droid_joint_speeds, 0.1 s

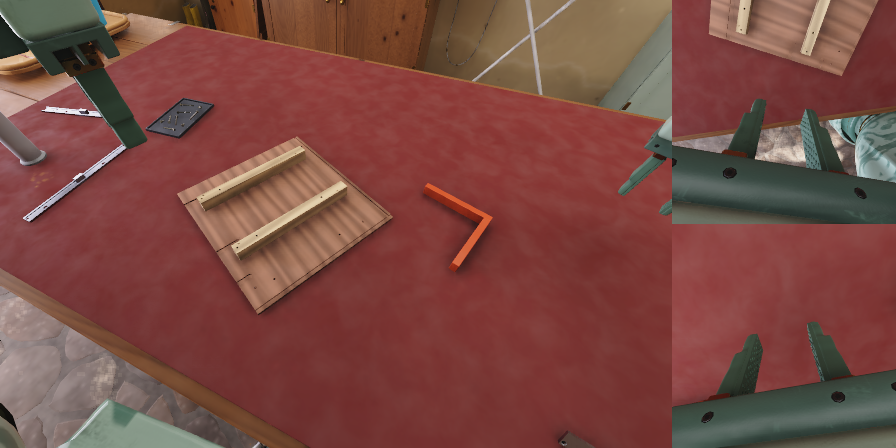R joints 109 42 -89 63 -127 113 13, 657 -355 851, 0 0 -100, -50 -87 0, 46. L joints 137 69 -84 124 -117 142 -24, 401 300 1017, 0 0 -100, -49 -87 0, 36. Torso joints 165. Base. Head 17 53. Camera 221 21 1187, 57 18 -80, 29 -96 0

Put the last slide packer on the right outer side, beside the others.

[0.03, 0.00, -0.01, 0.07, -0.02, 0.03, 0.06, 0.58, 0.01, 0.08, -0.01, 0.01, -0.01, 0.00, -0.07, 0.67, 0.000, -0.028, -0.213, -0.28, 0.00, 0.00]
